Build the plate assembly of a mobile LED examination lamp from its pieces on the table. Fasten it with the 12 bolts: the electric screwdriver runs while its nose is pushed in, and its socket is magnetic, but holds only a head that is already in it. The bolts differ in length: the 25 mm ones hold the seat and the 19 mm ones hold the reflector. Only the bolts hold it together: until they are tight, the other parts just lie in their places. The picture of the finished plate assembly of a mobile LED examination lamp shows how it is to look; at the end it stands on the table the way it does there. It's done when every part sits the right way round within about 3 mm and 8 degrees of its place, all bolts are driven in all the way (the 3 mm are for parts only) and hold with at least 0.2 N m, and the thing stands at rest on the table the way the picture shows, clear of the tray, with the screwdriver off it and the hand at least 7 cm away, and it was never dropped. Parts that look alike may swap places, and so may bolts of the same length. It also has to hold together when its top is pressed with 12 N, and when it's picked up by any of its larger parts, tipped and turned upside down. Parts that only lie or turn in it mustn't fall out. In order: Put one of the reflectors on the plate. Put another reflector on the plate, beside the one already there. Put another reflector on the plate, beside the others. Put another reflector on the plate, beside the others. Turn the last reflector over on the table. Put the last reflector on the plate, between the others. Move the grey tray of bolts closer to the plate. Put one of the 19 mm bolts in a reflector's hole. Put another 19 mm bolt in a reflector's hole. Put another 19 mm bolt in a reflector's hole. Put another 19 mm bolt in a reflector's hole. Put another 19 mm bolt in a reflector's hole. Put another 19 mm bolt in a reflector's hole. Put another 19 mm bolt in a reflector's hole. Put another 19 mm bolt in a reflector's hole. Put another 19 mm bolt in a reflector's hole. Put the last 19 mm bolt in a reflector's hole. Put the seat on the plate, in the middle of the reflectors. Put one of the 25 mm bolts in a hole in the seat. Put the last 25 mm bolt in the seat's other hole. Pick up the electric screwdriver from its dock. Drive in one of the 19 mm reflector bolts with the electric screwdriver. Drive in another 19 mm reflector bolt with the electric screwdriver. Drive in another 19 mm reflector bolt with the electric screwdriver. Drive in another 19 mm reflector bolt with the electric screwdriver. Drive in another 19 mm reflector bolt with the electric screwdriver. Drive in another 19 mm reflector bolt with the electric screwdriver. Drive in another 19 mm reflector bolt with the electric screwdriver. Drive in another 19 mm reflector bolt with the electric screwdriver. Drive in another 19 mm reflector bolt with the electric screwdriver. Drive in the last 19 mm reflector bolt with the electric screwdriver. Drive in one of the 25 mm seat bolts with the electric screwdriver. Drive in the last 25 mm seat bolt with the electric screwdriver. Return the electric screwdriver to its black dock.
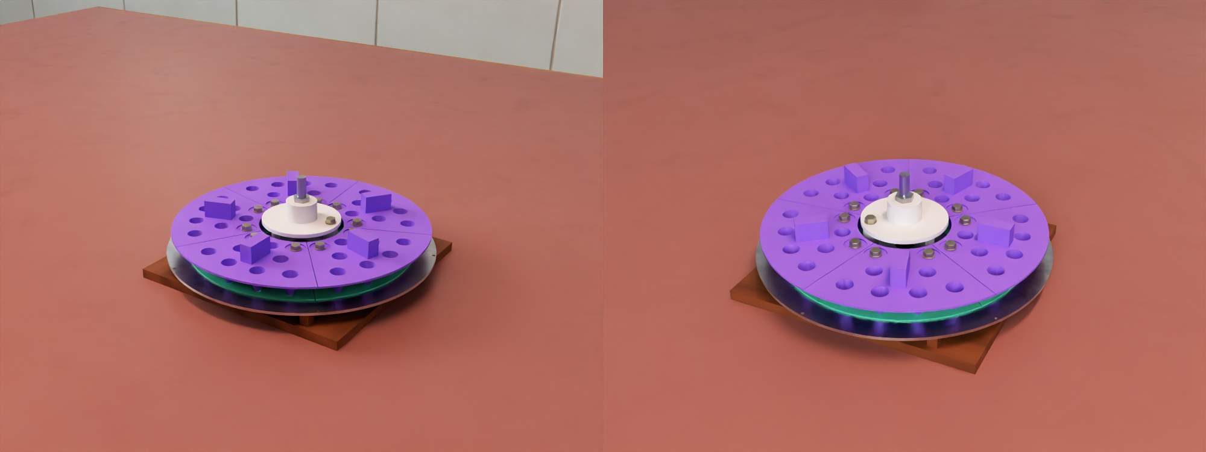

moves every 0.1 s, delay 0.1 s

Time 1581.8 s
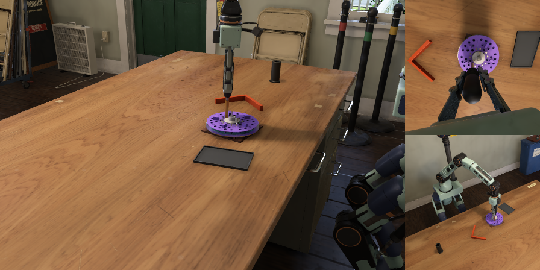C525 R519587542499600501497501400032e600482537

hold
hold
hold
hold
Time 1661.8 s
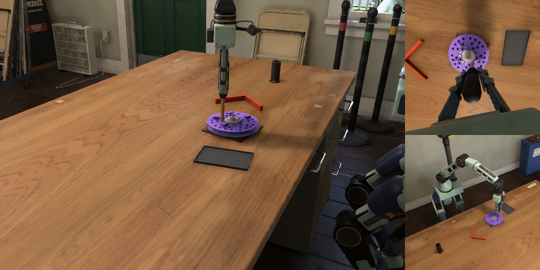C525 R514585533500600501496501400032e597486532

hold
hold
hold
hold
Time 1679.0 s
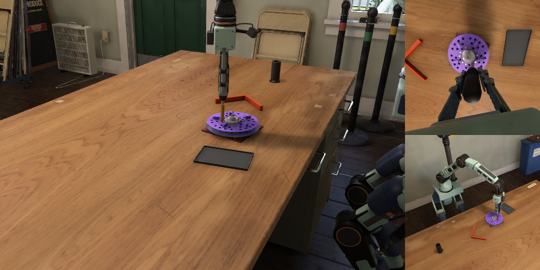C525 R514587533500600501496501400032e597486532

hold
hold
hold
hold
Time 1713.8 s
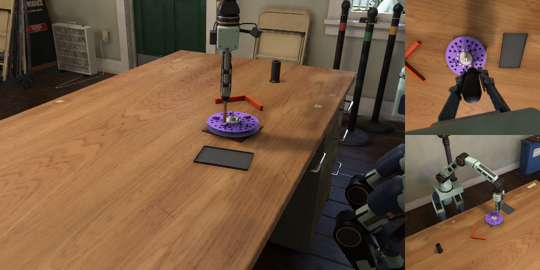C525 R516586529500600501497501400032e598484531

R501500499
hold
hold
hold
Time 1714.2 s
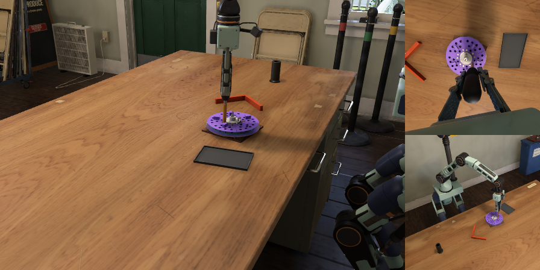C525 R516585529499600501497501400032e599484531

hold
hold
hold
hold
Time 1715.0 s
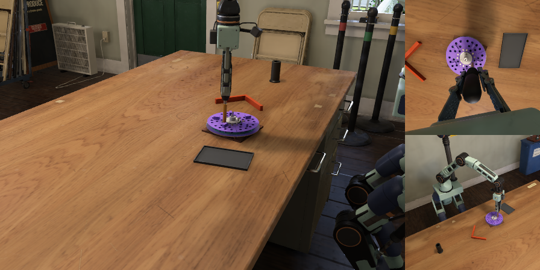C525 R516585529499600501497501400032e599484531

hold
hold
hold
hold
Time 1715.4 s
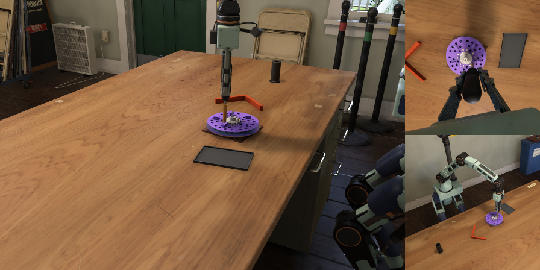C525 R516585529499600501497501400032e599484531

hold
hold
hold
hold
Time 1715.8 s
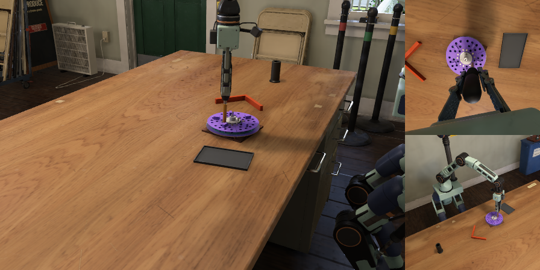C525 R516585529499600501497501400032e599484531

hold
hold
hold
hold
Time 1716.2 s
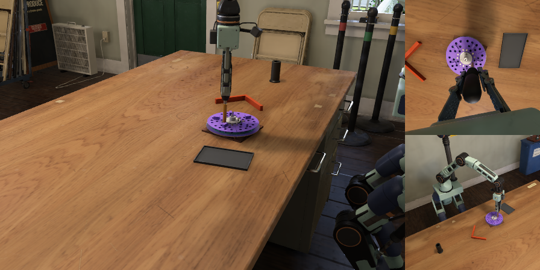C525 R516585529499600501497501400032e599484531

hold
hold
hold
hold
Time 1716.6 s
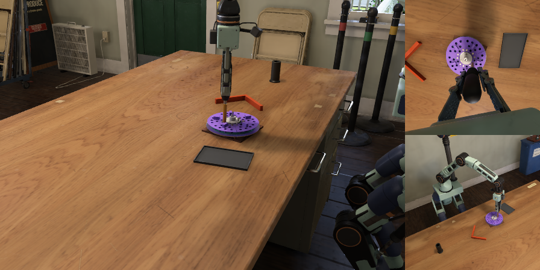C525 R516585529499600501497501400032e599484531

hold
hold
hold
hold
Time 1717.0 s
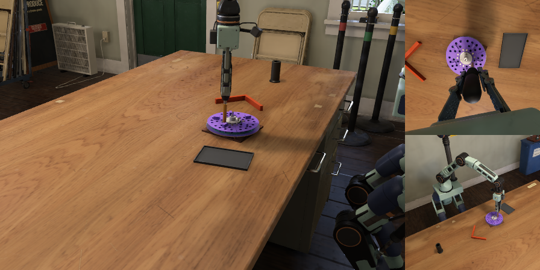C525 R516585529499600501497501400032e599484531

hold
hold
hold
hold
hold
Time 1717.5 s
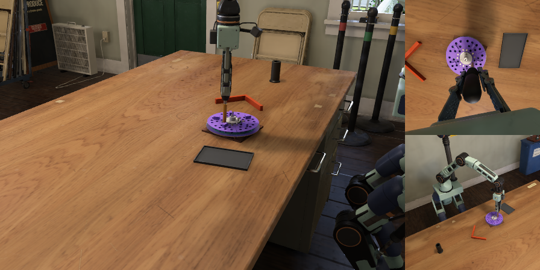C525 R516585529499600501497501400032e599484531

hold
hold
hold
hold
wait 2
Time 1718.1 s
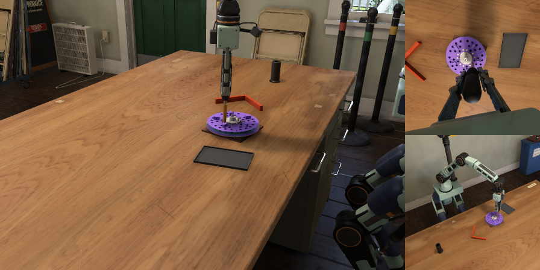C525 R516585529500600501497501400032e599484531

hold
hold
hold
hold
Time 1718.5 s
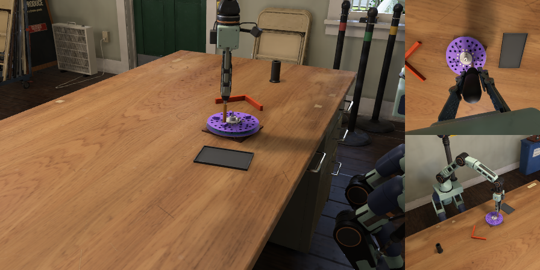C525 R516585529500600501497501400032e599484531

hold
hold
hold
hold
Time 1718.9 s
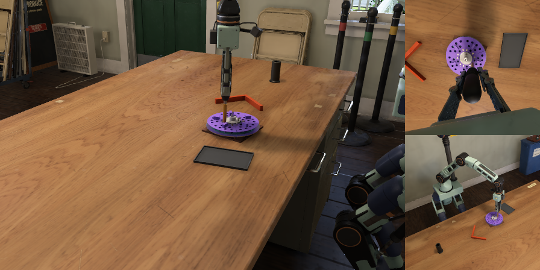C525 R516585529500600501497501400032e599484531

hold
hold
hold
hold
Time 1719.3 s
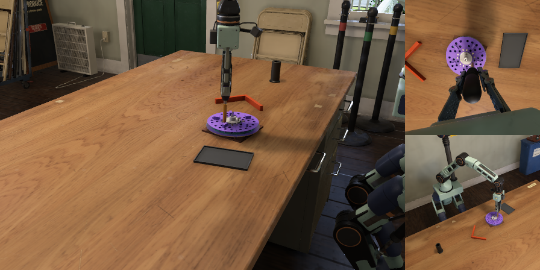C525 R516585529500600501497501400032e599484531

hold
hold
hold
hold
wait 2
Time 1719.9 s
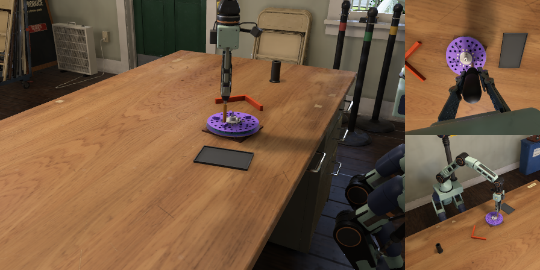C525 R516585529500600501497501400032e599484531

hold
hold
hold
hold
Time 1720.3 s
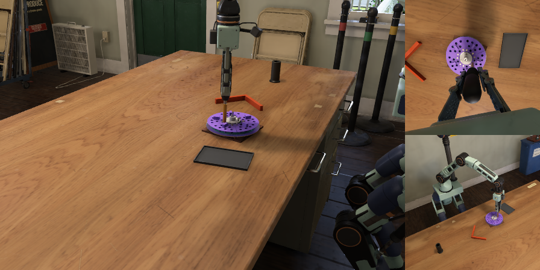C525 R516585529500600501497501400032e599484531

hold
hold
hold
hold
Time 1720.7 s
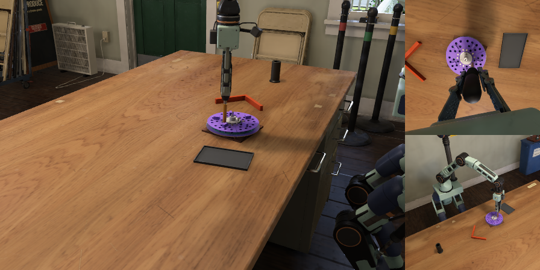C525 R516585529500600501497501400032e599484531

hold
hold
hold
hold
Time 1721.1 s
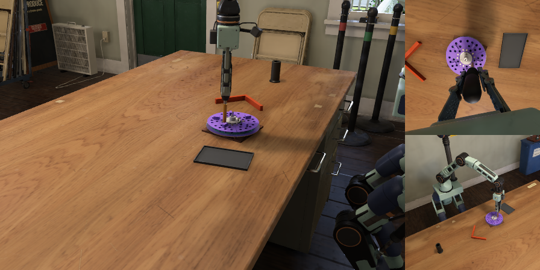C525 R516585529500600501497501400032e599484531

hold
hold
hold
hold
hold
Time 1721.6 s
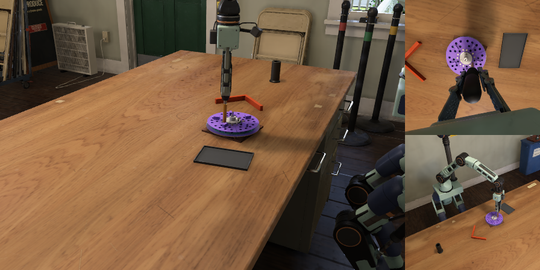C525 R516585529500600501497501400032e599484531

hold
hold
hold
hold
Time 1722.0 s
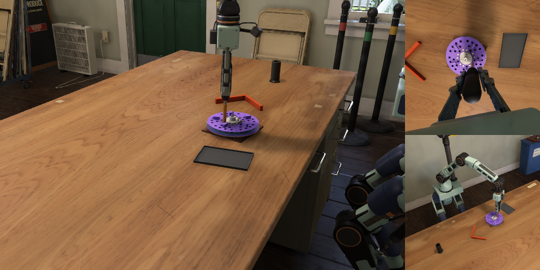C525 R516585529500600501497501400032e599484531

hold
hold
hold
hold
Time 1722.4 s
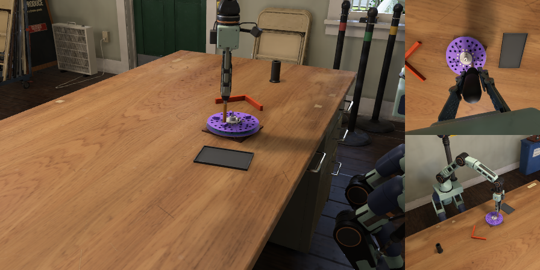C525 R516585529500600501497501400032e599484531

hold
hold
hold
hold
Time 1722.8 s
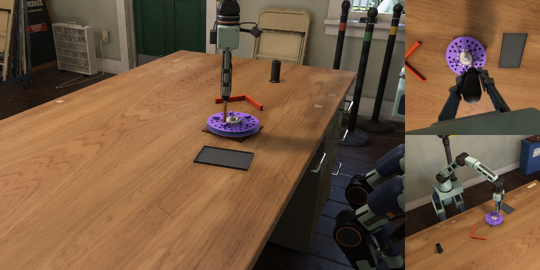C525 R516585529500600501497501400032e599484531

hold
hold
hold
hold
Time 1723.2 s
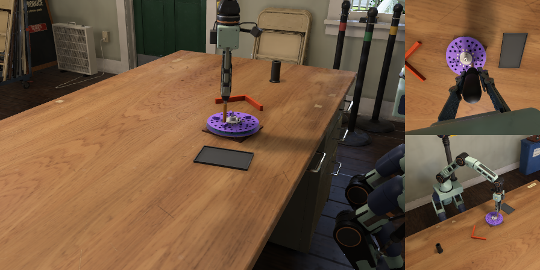C525 R516585529500600501497501400032e599484531

hold
hold
R501502500
R501503500
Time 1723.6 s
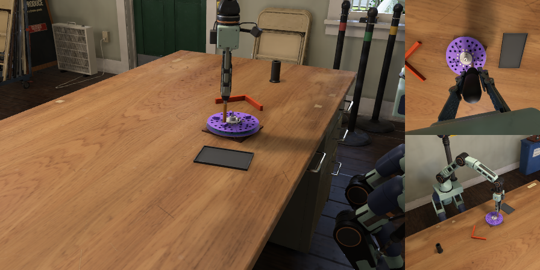C525 R516585529499600501497501400032e599484531

R501504500
R500505500
hold
hold
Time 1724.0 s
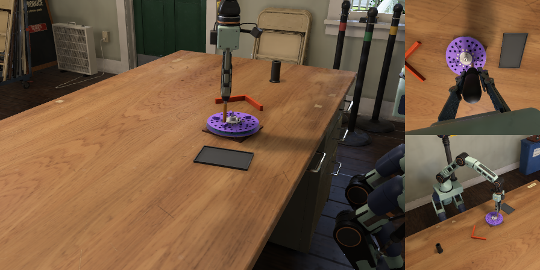C525 R516586529499600501497501400032e598484531

R501504500
hold
hold
hold
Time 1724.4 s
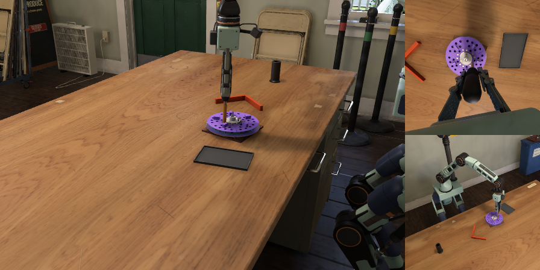C525 R516586529499600501497501400032e599484531

hold
hold
hold
hold
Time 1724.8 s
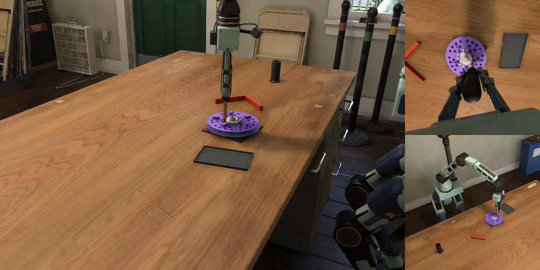C525 R516586529499600501497501400032e599484531

hold
hold
R501504500
hold
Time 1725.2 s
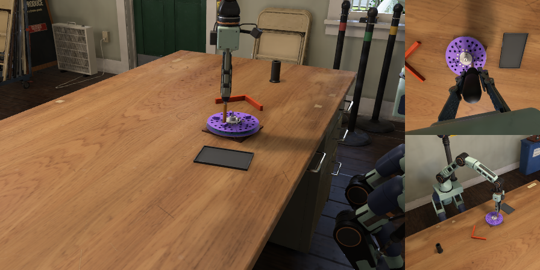C525 R516586529499600501497501400032e599484531

hold
hold
R500504500
hold
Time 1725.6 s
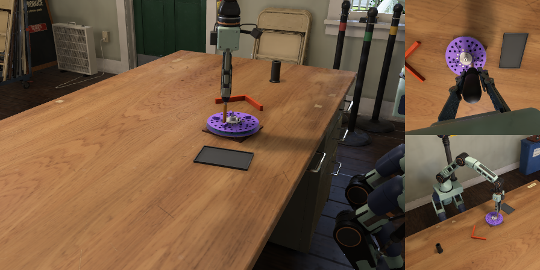C525 R516586529499600501497501400032e598484531

hold
hold
hold
hold
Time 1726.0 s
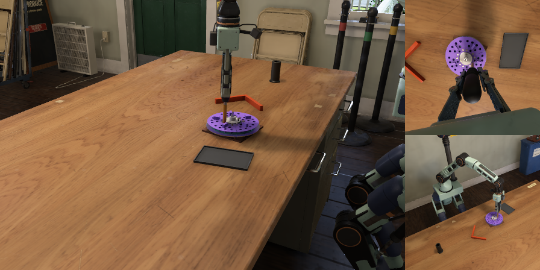C525 R516586529500600501497501400032e598484531

hold
hold
R500504500
hold
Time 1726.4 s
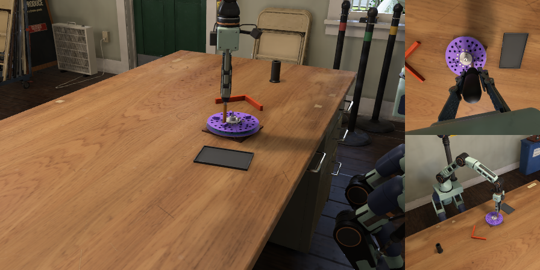C525 R516586529500600501497501400032e598484531

hold
R501504500
hold
hold
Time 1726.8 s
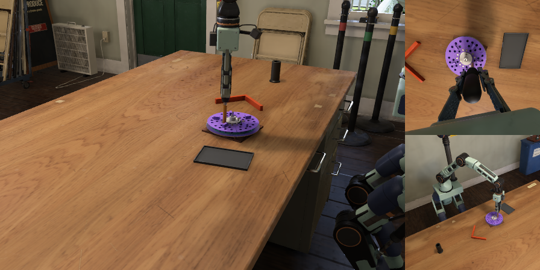C525 R516587529499600501497501400032e598484531

hold
hold
R501504500
hold
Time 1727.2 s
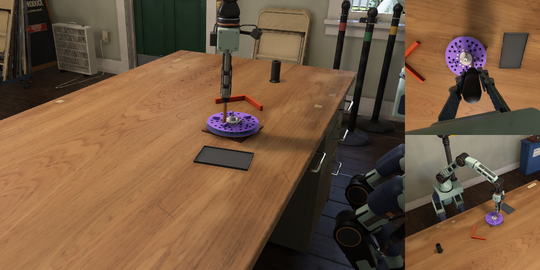C525 R516587529499600501497501400032e598484531

hold
hold
hold
hold
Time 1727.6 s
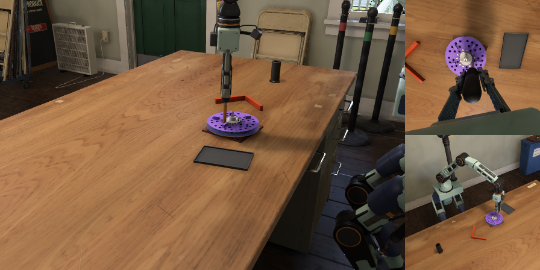C525 R516587529499600501497501400032e598484531

hold
hold
hold
hold
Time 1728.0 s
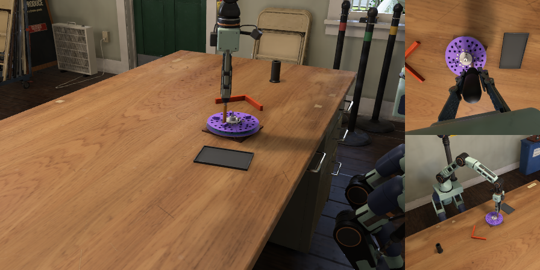C525 R516587529499600501497501400032e598484531

hold
hold
hold
R500503499
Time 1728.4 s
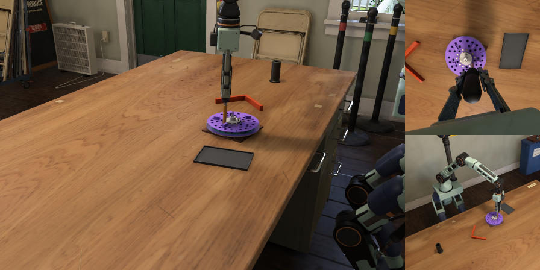C525 R516587529499600501497501400032e598484531

R500501499
R500499500
R501499500
hold
